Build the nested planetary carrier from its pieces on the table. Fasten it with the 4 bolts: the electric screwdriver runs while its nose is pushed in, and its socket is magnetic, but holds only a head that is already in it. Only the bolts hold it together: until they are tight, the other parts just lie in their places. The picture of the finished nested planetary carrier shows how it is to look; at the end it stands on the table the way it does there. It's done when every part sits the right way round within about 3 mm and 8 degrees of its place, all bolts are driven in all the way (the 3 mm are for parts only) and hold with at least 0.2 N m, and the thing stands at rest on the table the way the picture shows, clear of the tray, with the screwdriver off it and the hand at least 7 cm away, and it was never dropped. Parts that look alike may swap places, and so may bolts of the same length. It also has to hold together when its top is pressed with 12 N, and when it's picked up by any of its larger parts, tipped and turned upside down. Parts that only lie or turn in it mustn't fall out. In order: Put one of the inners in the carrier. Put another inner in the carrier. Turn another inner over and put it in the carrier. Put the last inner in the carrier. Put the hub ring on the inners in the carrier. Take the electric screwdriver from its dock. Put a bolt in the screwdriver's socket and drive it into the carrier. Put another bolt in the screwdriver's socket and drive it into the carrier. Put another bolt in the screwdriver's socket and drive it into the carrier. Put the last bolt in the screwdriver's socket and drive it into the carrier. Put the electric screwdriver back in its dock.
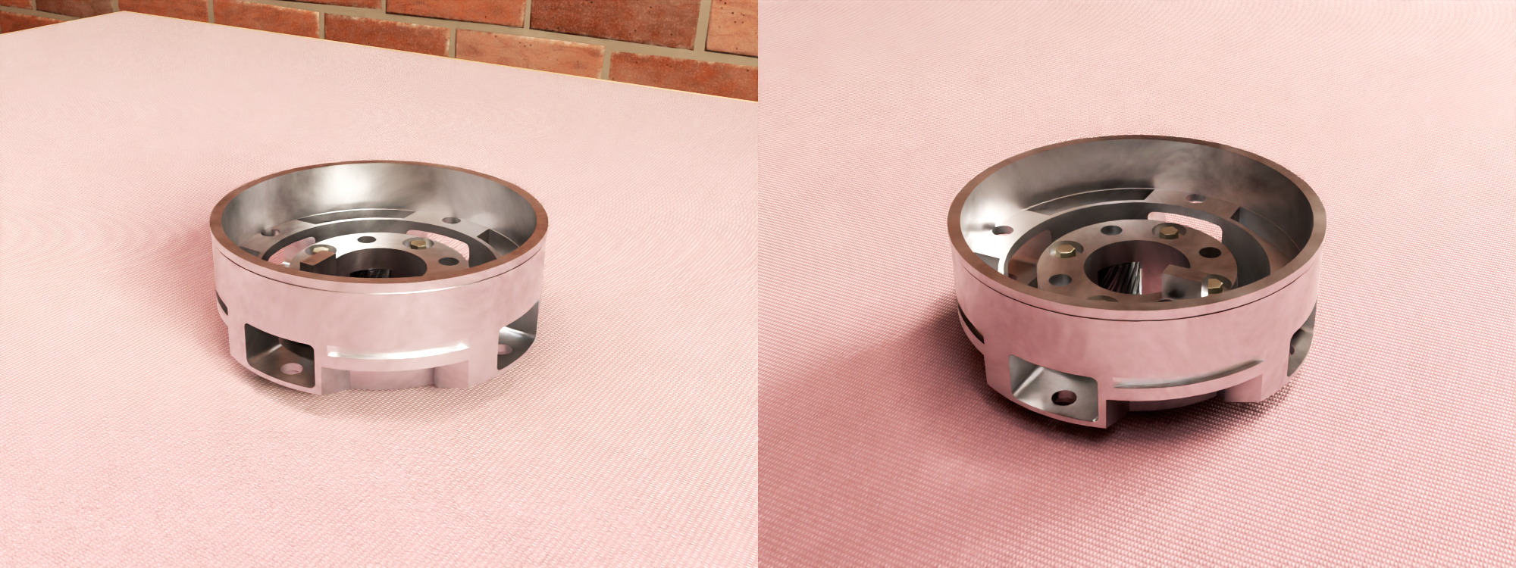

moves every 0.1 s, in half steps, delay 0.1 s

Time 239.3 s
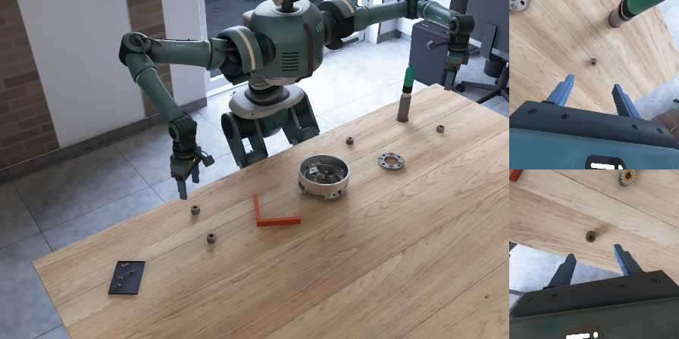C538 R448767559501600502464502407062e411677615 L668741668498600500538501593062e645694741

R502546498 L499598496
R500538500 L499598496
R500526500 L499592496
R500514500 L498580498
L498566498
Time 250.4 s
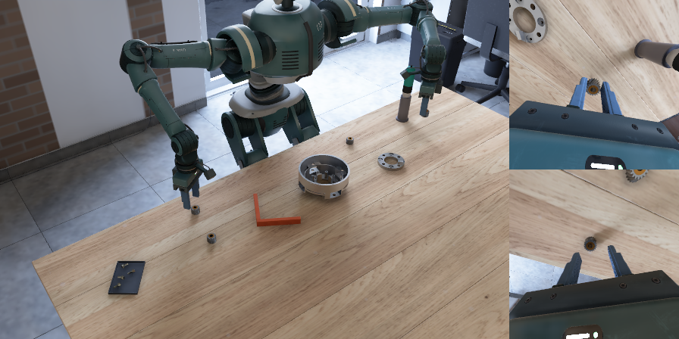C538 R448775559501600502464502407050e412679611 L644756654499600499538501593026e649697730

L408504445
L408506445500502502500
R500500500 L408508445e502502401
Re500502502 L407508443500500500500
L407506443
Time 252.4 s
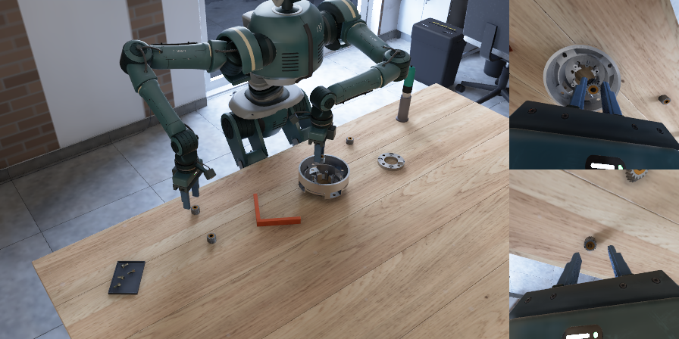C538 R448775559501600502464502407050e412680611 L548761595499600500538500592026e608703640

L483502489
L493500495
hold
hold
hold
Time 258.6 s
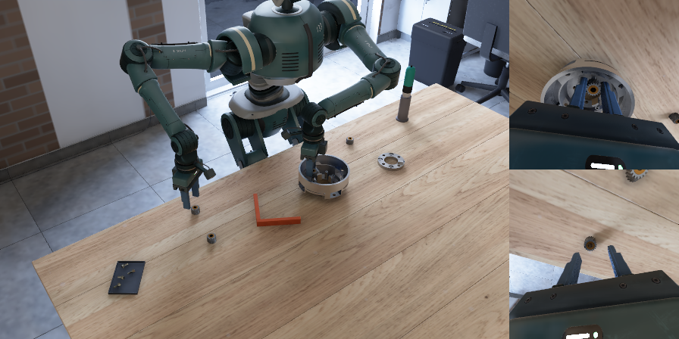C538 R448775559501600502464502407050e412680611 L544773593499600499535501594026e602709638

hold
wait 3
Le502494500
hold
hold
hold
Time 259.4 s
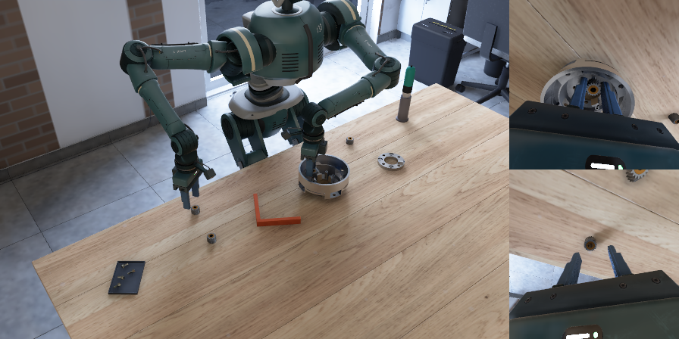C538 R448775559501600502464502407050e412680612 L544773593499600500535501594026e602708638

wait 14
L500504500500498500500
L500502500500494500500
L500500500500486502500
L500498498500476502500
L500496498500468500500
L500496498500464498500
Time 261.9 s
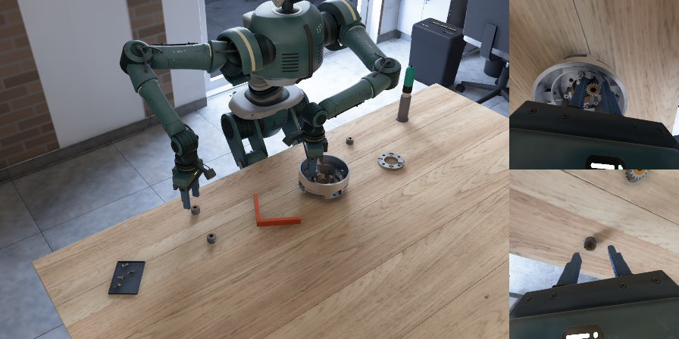C538 R448775559501600502464502407050e412680612 L544772593499600499486501599026e602709638

L509494484500440500500
L511498475500438500500
L514500470500436500500
L515500468500434500500
L517502467500434498500
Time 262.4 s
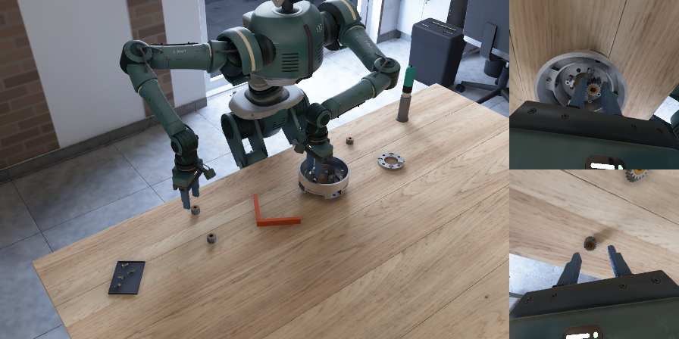C538 R448775559501600502464502407050e412680612 L546771589499600499435500576026e601709637

L517504467500436498500
L514504472498446500500
L512502479498456500500
L506502488500474500500
hold
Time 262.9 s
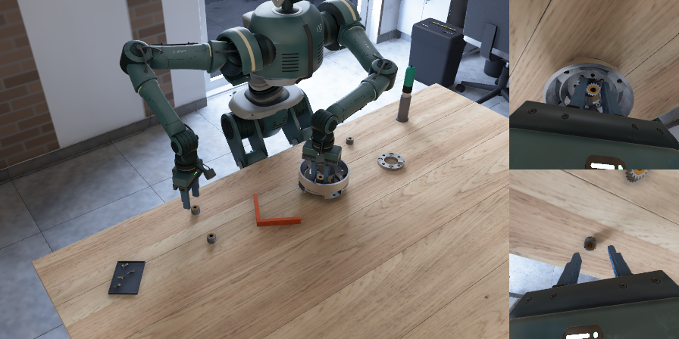C538 R448775559501600502464502407050e412680612 L550772583501600498407501536026e598710637

L500500500
hold
hold
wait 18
L500502500
L500504498
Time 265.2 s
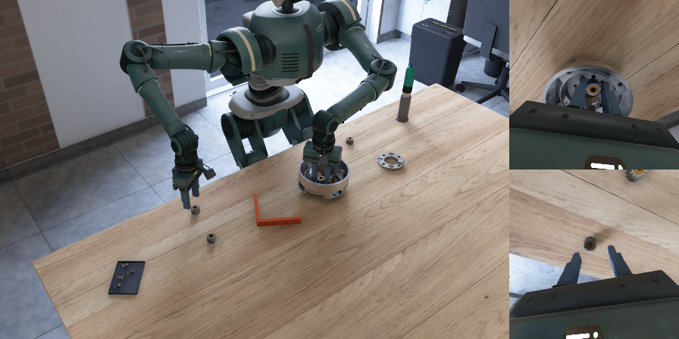C538 R448775559501600502464502407050e412680612 L550772583501600499406501535026e598710637

L500506498
L500508500
L500510500
L500512500
L500510500
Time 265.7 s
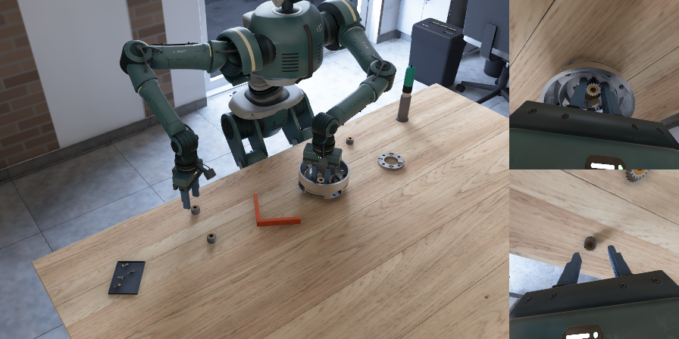C538 R448775559501600502464502407050e412680612 L550774582500600499406501535026e598711637

L500510500
L500510500
L500512500
L500512500
L500510500
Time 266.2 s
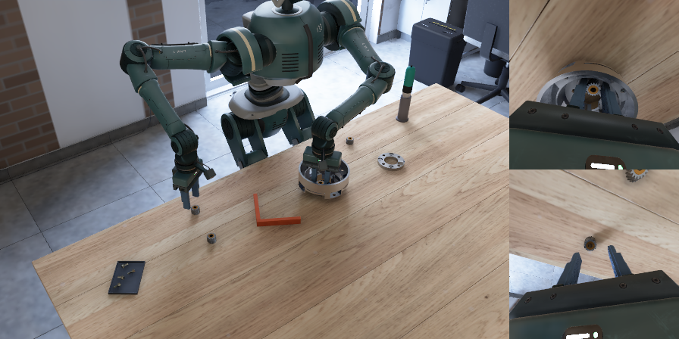C538 R448775559501600502464502407050e412680612 L550777582501600499406501535026e597713637

L500510500
L500510500
L500510500
L500508500
hold
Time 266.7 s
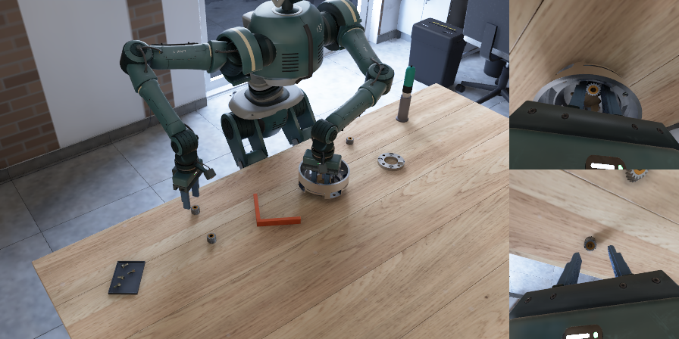C538 R448775559501600502464502407050e412680612 L550780582500600499406501535026e597714637

hold
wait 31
L500502500500500500514
L500502500500500500504
hold
hold
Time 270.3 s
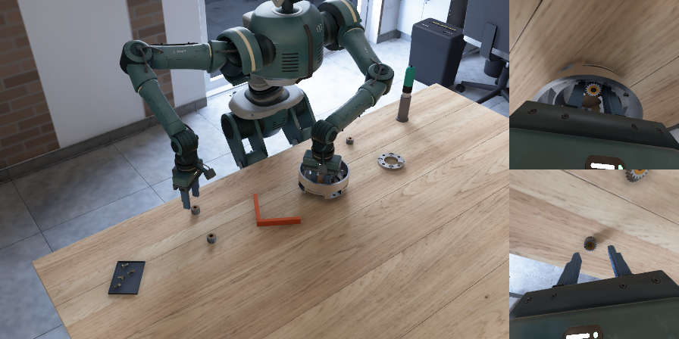C538 R448775559501600502464502407050e412680612 L550780582501600499406501535030e597714637

hold
L500496500
L500488500
L500474500
L500462502
L506450507
L514440515
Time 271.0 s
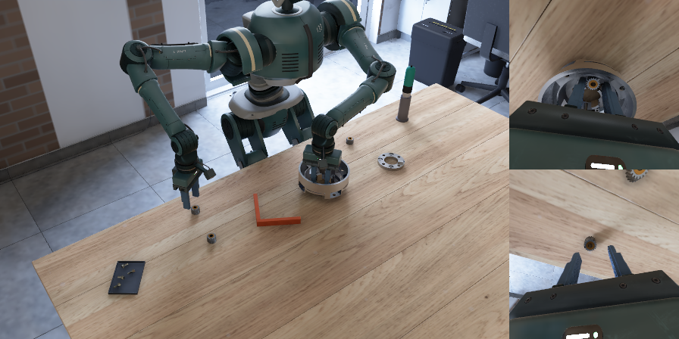C538 R448775559501600502464502407050e412680612 L550774583501600499406501535030e598712637

L525438529
L536442543
L550454558
L559462571e582490545
L567468577
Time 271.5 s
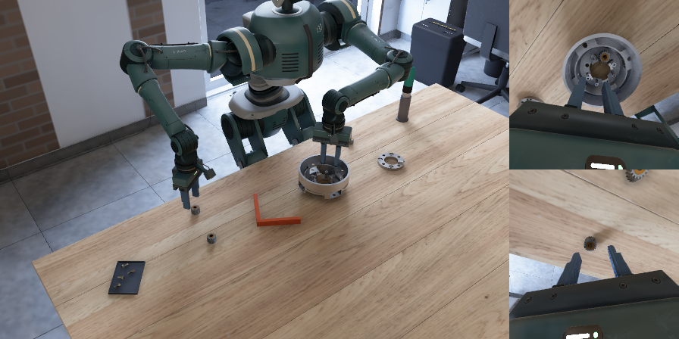C538 R448775559501600502464502407050e412680612 L561758596501600498406501535030e616704644

L567470579
L568472581
L568474581
L570474581
L570472581
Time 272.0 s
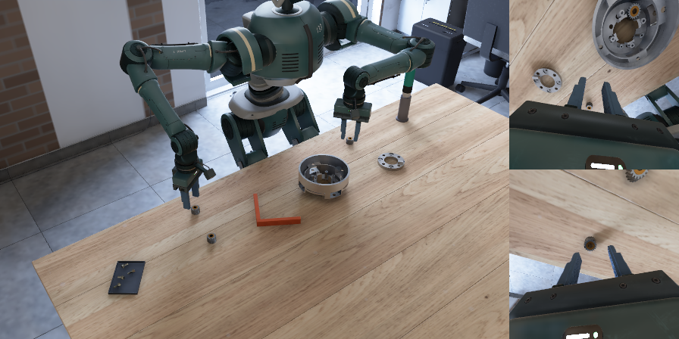C538 R448775559501600502464502407050e412680612 L578751617501600498406501535030e636701663

L568472581
L568474583
L570472581
L567474577
L556478567
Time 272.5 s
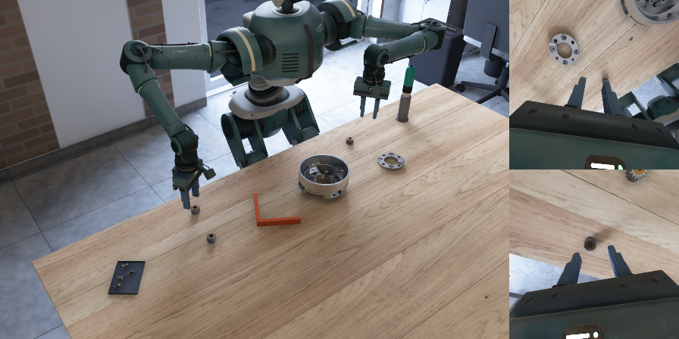C538 R448775559501600502464502407050e412680612 L596743638500600498406501535030e649697688

L545482553
L531486536e508488554
L519492520
L509498510
L503500503
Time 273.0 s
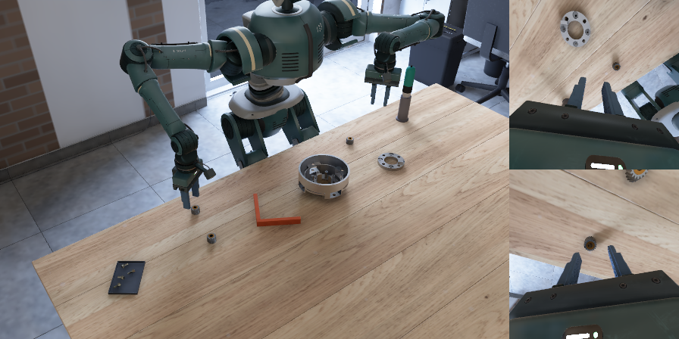C538 R448775559501600502464502407050e412680611 L603740647501600498406501535030e651695701

hold
hold
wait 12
R502504500
R506508501
R511516502498500500500
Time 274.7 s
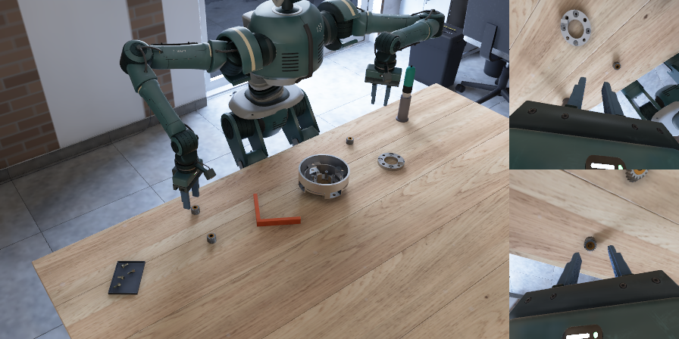C538 R449776559501600502464502407050e412680611 L603740647501600499406501535030e651695701

R515526503498500500488
R515530503
R512530499
R506524499
R502516500
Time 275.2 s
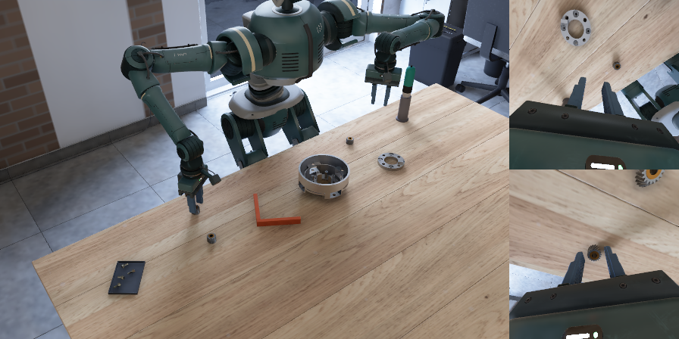C538 R452782559501600501464501407038e413683607 L603740647501600499406501535030e651695701

hold
R500502500
hold
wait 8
R500500500500500500480
hold
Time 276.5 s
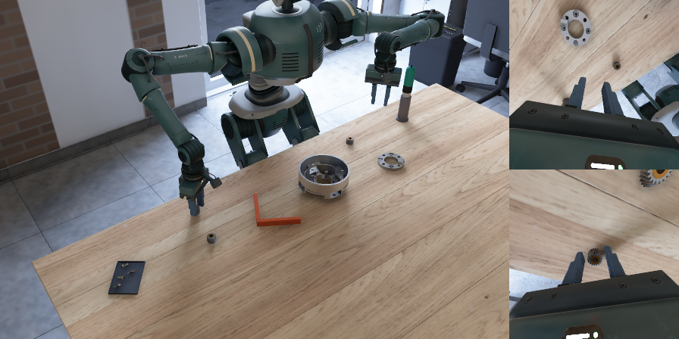C538 R452784559501600501464501407036e413684606 L603740647501600499406501535030e651695701

hold
hold
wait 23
R500496500
R500490500
R504478501500498500500
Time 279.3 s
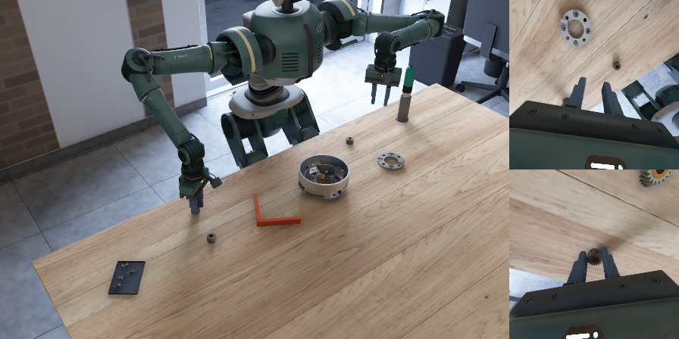C538 R452783559501600501464501407026e413683607 L603740647501600499406501535030e651695701

R511470504500494500500
R525464511500488500500
R538460516500482500500
R558458522500474500500
R574460528502468500500
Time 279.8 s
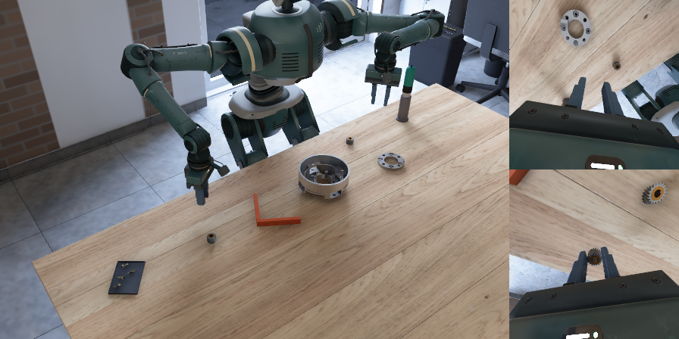C538 R460773562501600501477501403026e413682609 L603740647501600499406501535030e651695701

R586464534502462502500
R590468535500460500500
R592470536500458500500
R592472536500458500500
R592478536502458500500
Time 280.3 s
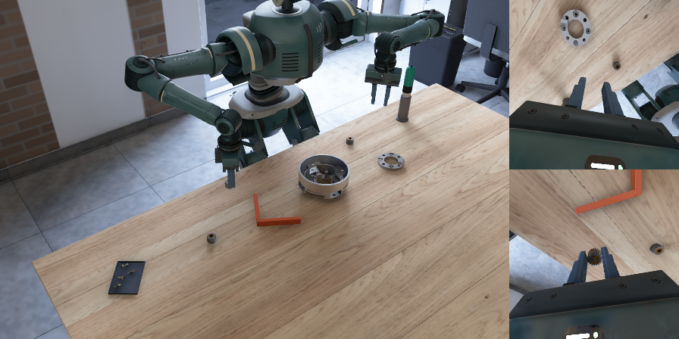C538 R484765572499600501513501401026e417690599 L603740647501600499406501535030e651695701

R592484536502460500500
R595490538500458500500e562566431
R595496538500458500500
R597502539500458500500
R597506539500460500500e599566439
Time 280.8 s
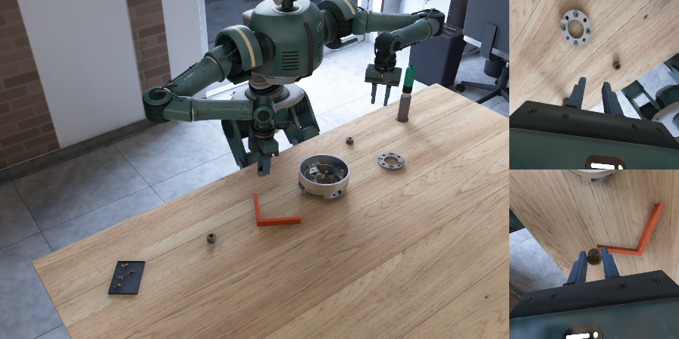C538 R509762582499600501549502413026e434708582 L603740647501600499406501535030e651695701

R599504537500460500500
R599502537502458498500
R597502539502458498500
R597502539500460500500
R595502538500460500500e616514478
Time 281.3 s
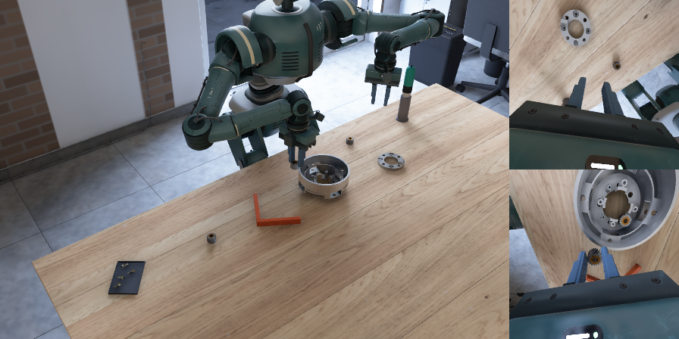C538 R535763592498600501578502437026e464721571 L603740647501600499406501535030e651695701

R590502537500460500500e607492482
R579500531500466498500
R565502526500472498500
R545502518502480500500
R529500510500488500500
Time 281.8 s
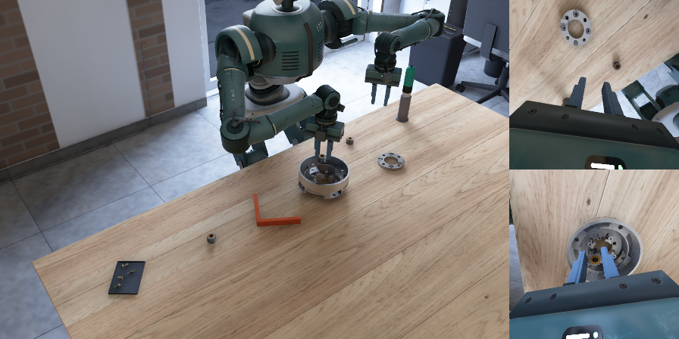C538 R554764600498600500592502462026e487721569 L603740647501600499406501535030e651695701

R515500505
R505500503500498498500
hold
hold
hold
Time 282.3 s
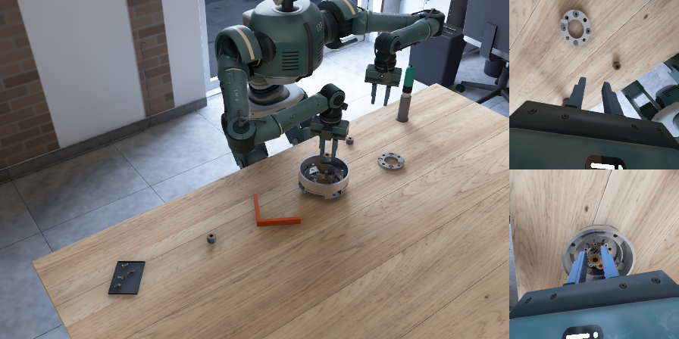C538 R556764601499600500593501464026e489721569 L603740647501600499406501535030e651695702

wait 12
R500502500
R500510500500500502500
R502520500
R502536500
R502546498
R502542498
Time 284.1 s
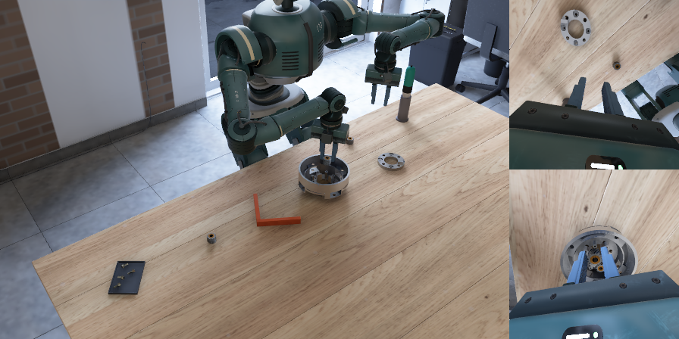C538 R556770601498600500593502464026e488724571 L603740647501600499406501535030e651695702

R500528500
R500514500
hold
hold
hold
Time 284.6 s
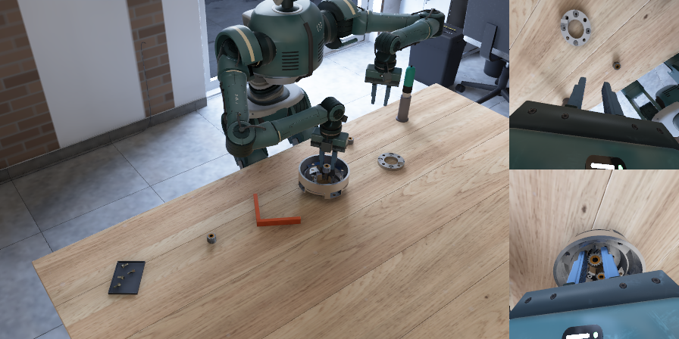C538 R556775600498600500593502464026e487725571 L603740647501600499406501535030e651695702

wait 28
R500500502
R500504502
R500506502500498500500
R500506500
R500504500500498500500
R500506500500498500500
R500506500500496500500
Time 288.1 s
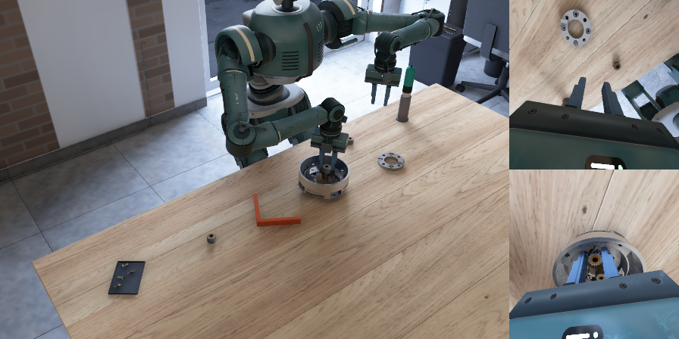C538 R556776601498600500594502465026e488726571 L603740647501600499406501535030e651695702

hold
hold
R500504500502498500500
hold
hold
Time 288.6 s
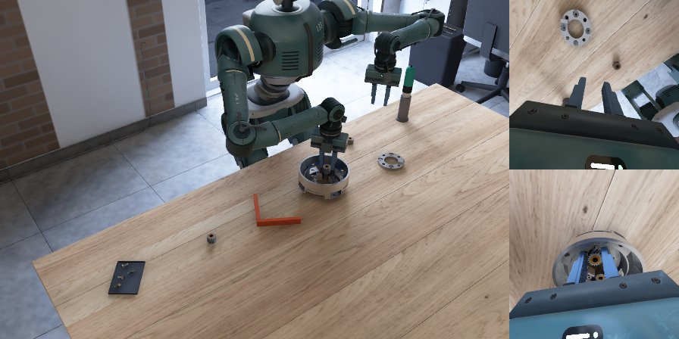C538 R556776601498600500594502467026e488725571 L603740647501600499406501535030e651695702

hold
hold
hold
Re501492496
hold
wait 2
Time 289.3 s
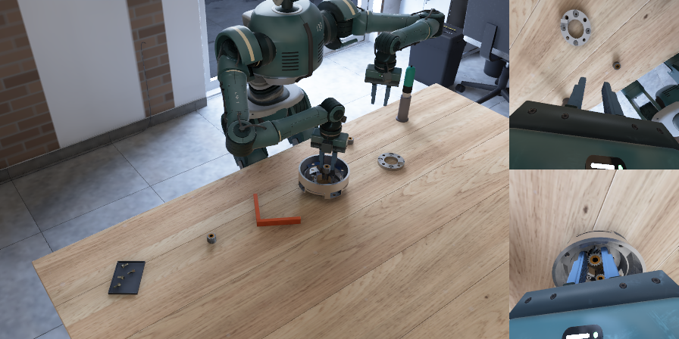C538 R556776601498600501595502467026e488724571 L603740647501600499406501535030e651695702

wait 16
R500502500500506500500
R500500500500514500500
R502498500500524500500
R502496500500532500500
R502496500500536500500
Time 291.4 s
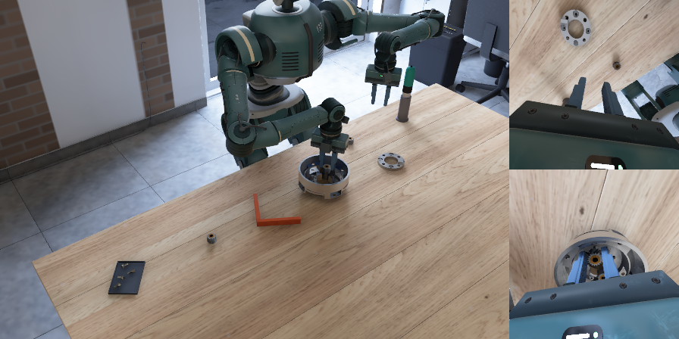C538 R557776600498600501588502453026e488725571 L603740647501600499406501535030e651695702

R502494498500538500500
R502496498500540500500
R502496498500544500500
R503492497500550500500
R505490493500556500500
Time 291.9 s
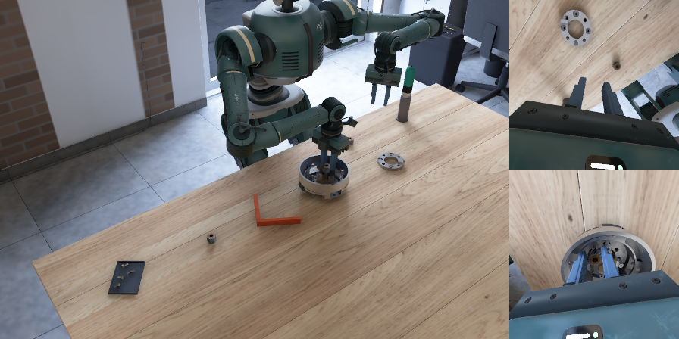C538 R557774600499600502563502423026e488727572 L603740647501600499406501535030e651695702

R509492484500560500500
R511496475500562500500
R513498468500564500500
R515500466498566500500
R514502464498566500500
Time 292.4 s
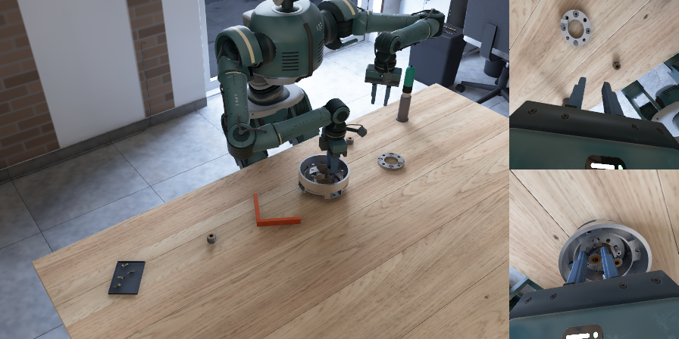C538 R559773594500600503517503401026e488728572 L603740647501600499406501535030e651695702

R513504466500562500500
R510504471500554500500
R507506478500542500500
R503504487500524500500
hold
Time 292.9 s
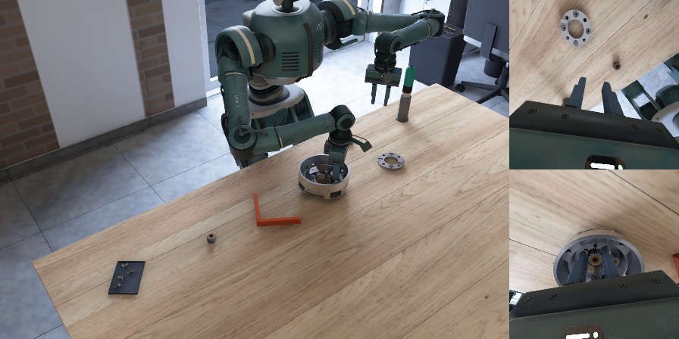C538 R562774587501600502468503405026e489730573 L603740647501600499406501535030e651695702

hold
hold
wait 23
R500502502
R502506502
R502508500
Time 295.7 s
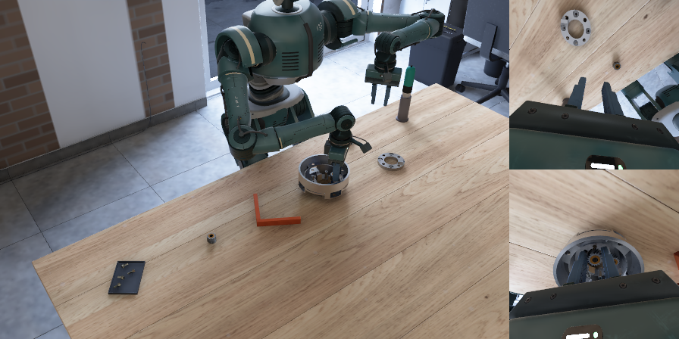C538 R562774587501600502468502405026e489730573 L603740647501600499406501535030e651695702

R500510500
R500510500
R500512500
R500512500
R500512500
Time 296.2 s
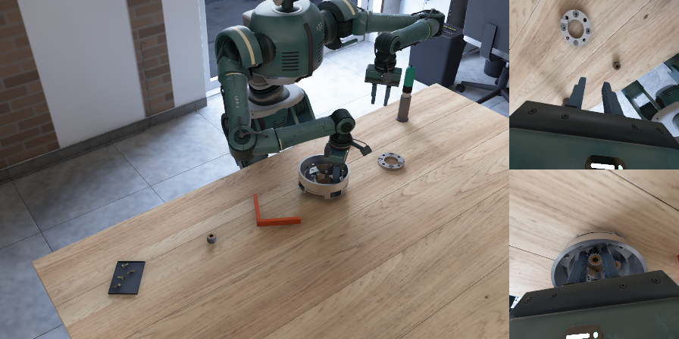C538 R562778587501600502468503405026e489731574 L603740647501600499406501535030e651695702

R500510500
R498510500
R498510500
R500510500
R500510500
